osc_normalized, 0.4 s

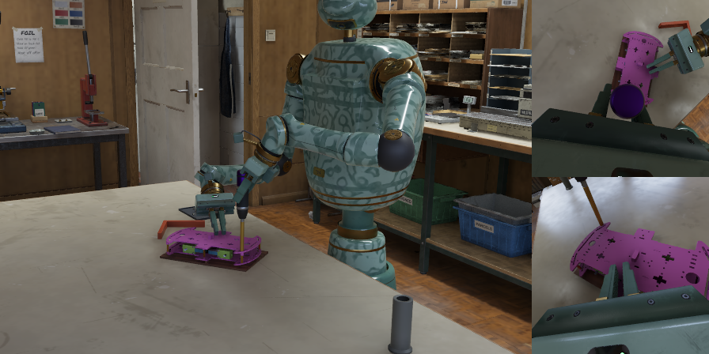R 458 -31 64, 21 81 -55, 97 -25 0, 10. L 465 120 200, 34 -40 -85, -76 -65 1, 31. Base. Camera 1178 1574 626, -46 -86 -23, -88 47 1

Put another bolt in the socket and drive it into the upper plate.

[0.000, 0.000, 0.000, 0.000, 0.000, 0.000, 0.82, 0.000, 0.000, 0.004, 0.000, 0.000, 0.000, 0.61, 0.000, 0.000, 0.000]
